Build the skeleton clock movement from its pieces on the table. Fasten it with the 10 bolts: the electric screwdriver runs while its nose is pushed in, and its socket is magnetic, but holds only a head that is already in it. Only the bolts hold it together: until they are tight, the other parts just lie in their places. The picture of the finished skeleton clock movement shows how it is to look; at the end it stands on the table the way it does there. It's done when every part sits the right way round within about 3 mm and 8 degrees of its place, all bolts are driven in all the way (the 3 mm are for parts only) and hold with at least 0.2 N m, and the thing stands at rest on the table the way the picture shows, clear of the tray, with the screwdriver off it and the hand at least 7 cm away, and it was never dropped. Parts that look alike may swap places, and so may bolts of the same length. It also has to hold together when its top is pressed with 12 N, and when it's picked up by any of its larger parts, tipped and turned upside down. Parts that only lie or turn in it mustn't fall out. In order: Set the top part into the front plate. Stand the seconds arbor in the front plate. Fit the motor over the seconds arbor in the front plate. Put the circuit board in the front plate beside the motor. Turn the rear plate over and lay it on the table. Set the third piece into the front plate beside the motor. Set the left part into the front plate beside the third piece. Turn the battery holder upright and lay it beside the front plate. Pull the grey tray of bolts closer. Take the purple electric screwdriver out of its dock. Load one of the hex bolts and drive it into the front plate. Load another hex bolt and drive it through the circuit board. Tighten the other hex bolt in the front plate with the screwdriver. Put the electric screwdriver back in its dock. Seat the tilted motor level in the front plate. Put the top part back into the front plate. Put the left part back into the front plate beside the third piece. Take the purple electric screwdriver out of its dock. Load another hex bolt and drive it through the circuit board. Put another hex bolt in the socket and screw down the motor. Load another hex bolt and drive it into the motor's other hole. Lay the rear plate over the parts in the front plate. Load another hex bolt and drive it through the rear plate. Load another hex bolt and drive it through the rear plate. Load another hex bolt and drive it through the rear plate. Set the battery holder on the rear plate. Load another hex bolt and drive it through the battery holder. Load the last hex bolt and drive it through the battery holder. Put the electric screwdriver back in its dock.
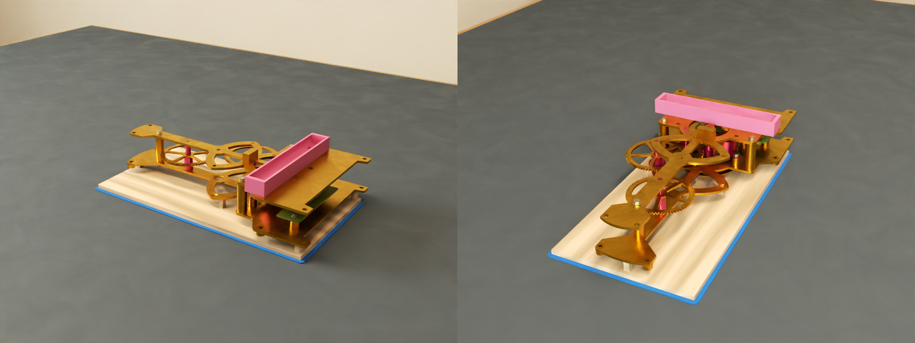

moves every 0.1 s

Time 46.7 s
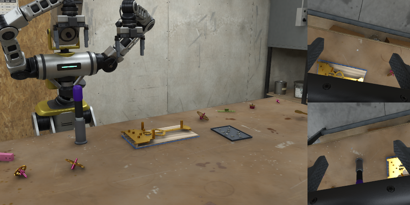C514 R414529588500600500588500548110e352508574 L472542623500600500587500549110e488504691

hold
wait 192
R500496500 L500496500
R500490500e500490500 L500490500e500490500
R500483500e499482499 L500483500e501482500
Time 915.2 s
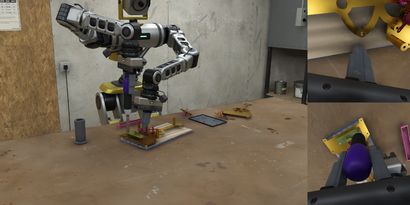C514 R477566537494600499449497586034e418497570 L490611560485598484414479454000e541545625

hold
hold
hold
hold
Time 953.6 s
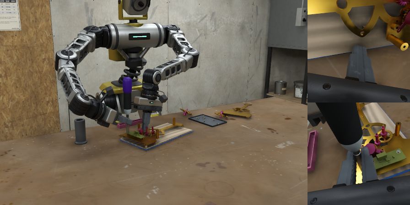C514 R477595538572546552558501419010e412542570 L490611560485598484414479454000e541545625

hold
hold
hold
hold
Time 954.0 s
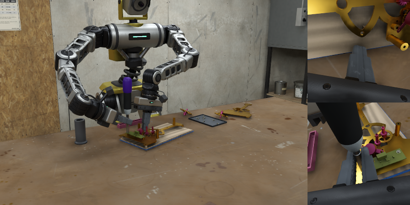C514 R477595538572546552558501419010e411542570 L490611560485598484414479454000e541545625

hold
hold
hold
hold
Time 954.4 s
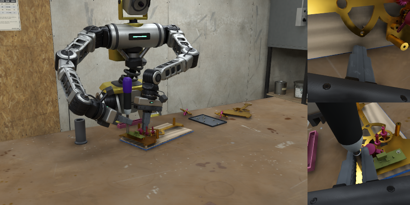C514 R477595538572546552558501419010e411542570 L490611560485598484414479454000e541545625

hold
hold
hold
hold
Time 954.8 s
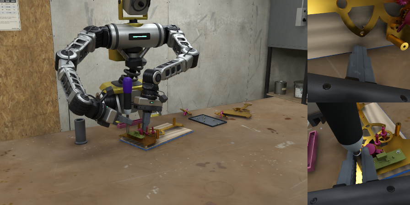C514 R477595538572545553558502419010e412542570 L490611560485598484414479454000e541545625

hold
hold
hold
hold
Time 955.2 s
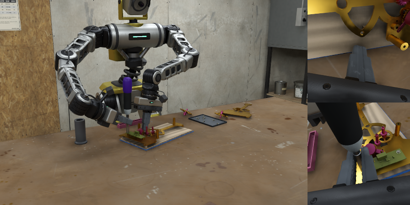C514 R477595538572546552558502419010e412542570 L490611560485598484414479454000e541545625

hold
hold
hold
hold
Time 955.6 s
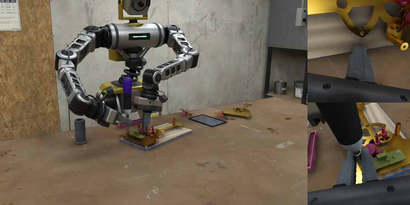C514 R478595538572546552558502419010e412542570 L490611560485598484414479454000e541545625

hold
hold
hold
hold
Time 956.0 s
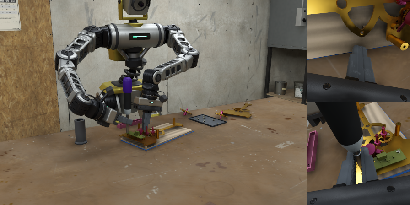C514 R478595538572546553558502419010e412542570 L490611560485598484414479454000e541545625

hold
hold
hold
hold
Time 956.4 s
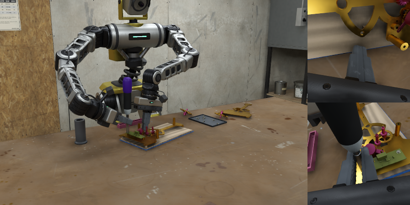C514 R478595538572546552558502419010e412542570 L490611560485598484414479454000e541545625

hold
hold
hold
hold
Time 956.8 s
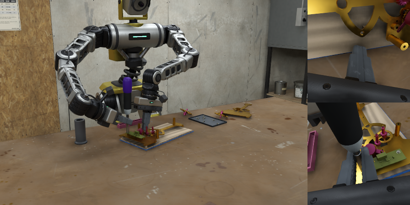C514 R478595538572545552558501419010e411542570 L490611560485598484414479454000e541545625

hold
hold
hold
hold
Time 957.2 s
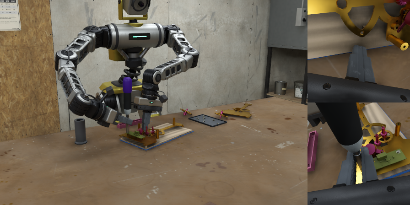C514 R478595538572545553558502419010e412542570 L490611560485598484414479454000e541545625

hold
hold
hold
hold
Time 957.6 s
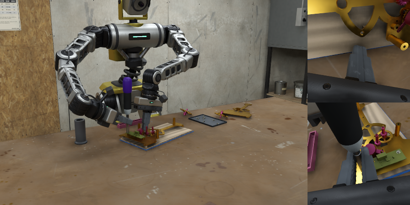C514 R478595538572545553558502419010e412542570 L490611560485598484414479454000e541545625

R501502499499500499526
hold
hold
R499501498499500499500
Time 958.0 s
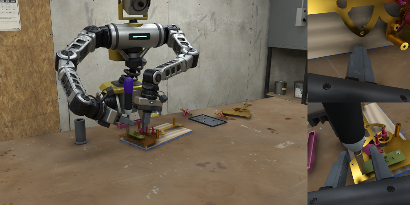C514 R478595538572545552558501419036e412542570 L490611560485598484414479454000e541545625

hold
R500501499
hold
hold
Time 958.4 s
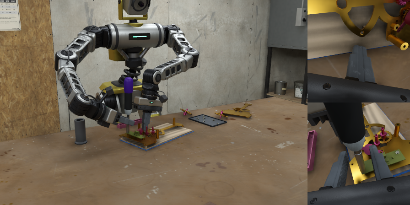C514 R478595538573545552558500419036e411542570 L490611560485598484414479454000e541545625

hold
hold
hold
hold
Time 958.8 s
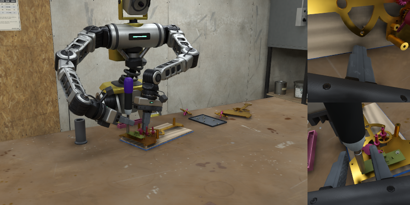C514 R478595538572545552558500419036e411542570 L490611560485598484414479454000e541545625

hold
hold
hold
hold
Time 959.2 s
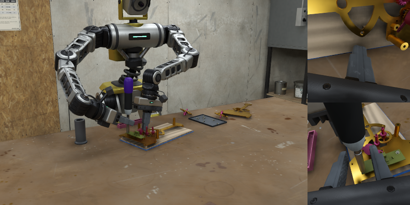C514 R478595538572545552558500419036e411542570 L490611560485598484414479454000e541545625

hold
hold
hold
hold
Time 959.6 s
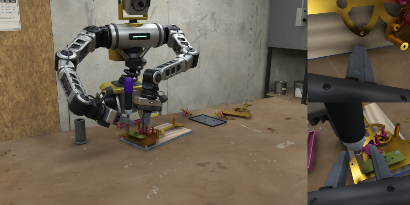C514 R478595538572545552558500419036e411542570 L490611560485598484414479454000e541545625

hold
hold
hold
hold
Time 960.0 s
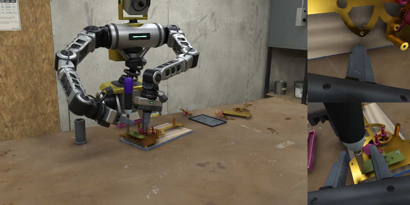C514 R478595538572545552558500419036e411542570 L490611560485598484414479454000e541545625

hold
hold
hold
hold
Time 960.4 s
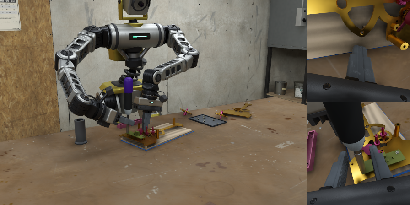C514 R478595538572545552558500419036e411542570 L490611560485598484414479454000e541545625

hold
hold
hold
hold
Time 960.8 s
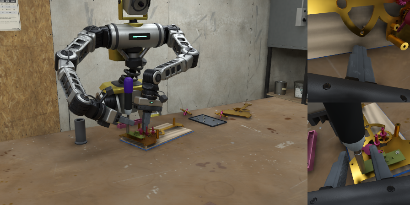C514 R478595538572545552558500419036e411542570 L490611560485598484414479454000e541545625

hold
hold
hold
hold
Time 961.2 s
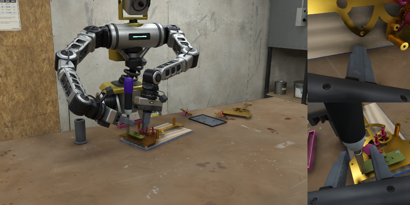C514 R478595538572545552558500419036e411542570 L490611560485598484414479454000e541545625

hold
hold
hold
hold
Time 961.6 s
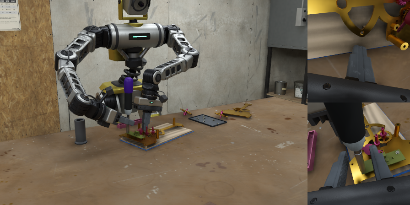C514 R478595538572545552558500419036e411542570 L490611560485598484414479454000e541545625

hold
hold
hold
hold
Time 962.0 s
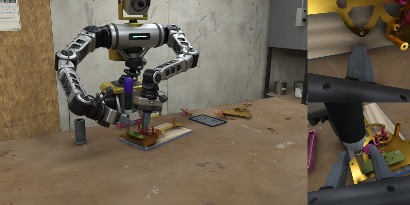C514 R478595538572545552558500419036e411542570 L490611560485598484414479454000e541545625

hold
hold
hold
hold
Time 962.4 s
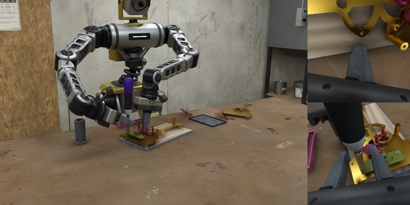C514 R478595538572545552558500419036e411542570 L490611560485598484414479454000e541545625

hold
hold
R499500498
R490495492
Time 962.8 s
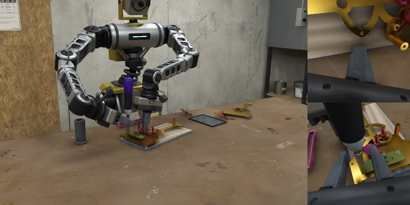C514 R477595538572545552558500419036e411542570 L490611560485598484414479454000e541545625

R479488484
R472480483502501503500
R470475488504503506500
R470470494505505509500
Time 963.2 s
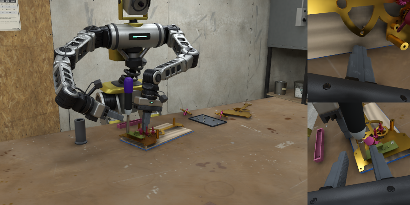C514 R468588533572546552557503418036e409538570 L490611560485598484414479454000e541545625

R473467500507507512526
R477466502509510514500
R480466503510512516500e470471510
R488471501510515518500
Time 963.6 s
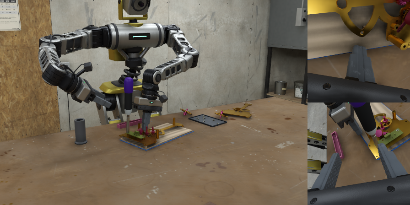C514 R456571533568556548541525412062e394526573 L490611560485598484414479454000e541544625

R496477499510518519500
R500480498510519519500
R500480498510519519500
R499480498510520519500
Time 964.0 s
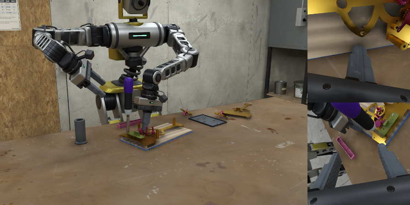C514 R455561533562568538506544411062e388518576 L490611560485598484414479454000e541544625

R498480498510520519500
R499480499511520519500
R500480498511520520500
R501480498510519520500
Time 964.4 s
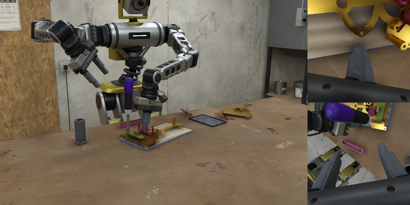C514 R454552533551580532466553422062e388511576 L490611560485598484414479454000e541544625

R501481499510520519500e511480498
R506486500508522517500
R511491501505523516500
R514495501504524516500
